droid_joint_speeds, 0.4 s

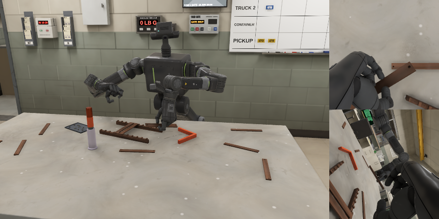R joints 53 47 -31 106 116 -57 -79, 504 -106 171, 43 59 -68, -28 81 52, 17, tips 17 24 106, 17 70 108, 7 44 74, -10 40 66, -21 39 60. L joints 97 40 -79 71 82 -83 86, 642 227 118, -13 -57 -81, -60 -60 52, 8, tips 18 -31 106, 18 -63 107, 6 -45 63, -10 -43 56, -22 -41 51. Torso joints 180. Base. Camera 1776 809 618, -86 -41 -31, -43 90 -1

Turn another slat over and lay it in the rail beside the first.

[-0.19, -0.05, 0.29, -0.10, 0.35, -0.11, -0.44, 0.82, 0.000, 0.000, 0.000, 0.000, 0.000, 0.000, 0.000, 0.000, 0.000, 0.000, 0.000, 0.000, 0.000, 0.000, 0.000, -0.13, -0.08, 0.30, 0.13, 0.42, 0.09, 0.08, 1.00, 0.000, 0.000, 0.000, 0.000, 0.000, 0.000, 0.000, 0.000, 0.000, 0.000, 0.000, 0.000, 0.000, 0.000, 0.000, 0.000, 0.000, 0.000, 0.000]
